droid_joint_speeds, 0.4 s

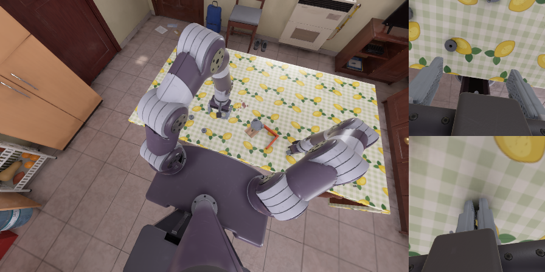R joints 34 61 33 68 0 18 -63, 404 -423 12, 0 0 -100, 49 -87 1, 8. L joints -17 25 28 102 0 25 17, 405 84 206, 0 0 -100, 0 -100 0, 94. Torso joints 788. Base. Camera -4 18 878, 35 13 -93, 35 -94 0

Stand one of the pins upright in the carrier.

[0.00, -0.09, 0.01, 0.06, 0.00, 0.01, 0.00, 1.00, 0.00, 0.00, 0.00, 0.00, 0.00, 0.00, 0.00, 0.00, 0.000, 0.000, 0.000, 0.000]
